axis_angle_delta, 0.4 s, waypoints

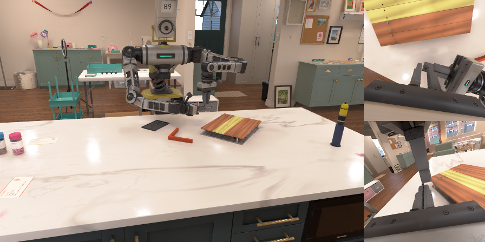R 358 181 100, -37 92 -15, 93 37 0, 2. L 364 195 137, 0 0 -100, 38 -93 0, 15. Base. Camera 1789 -300 559, -91 22 -34, 23 97 2

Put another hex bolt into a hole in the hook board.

right gripper: 0.0
left position: -0.4 -0.2 -1.5; rotation: -0.70 0.65 -0.29 0.1
base: 0.0 0.0 0.0
